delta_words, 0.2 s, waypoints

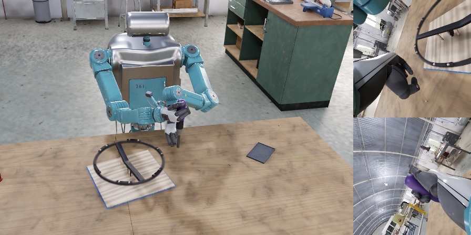R 102 689 1229, 89 -40 21, 21 -5 -98, 0, tips 67 95 78, 21 31 75, 5 28 63. L 40 939 1315, 28 96 -1, 20 -5 98, 3, tips 18 -34 107, 18 -61 108, 7 -43 74. Base. Camera 1093, 3 52 85, 100 -5 0

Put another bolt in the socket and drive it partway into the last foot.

R right 0 tipaway 0t497500502i501500491m501505494 L right 16 down 5 away 9 tipaway 3 ccw 9 tipleft 2 open 1t500500500m500500500
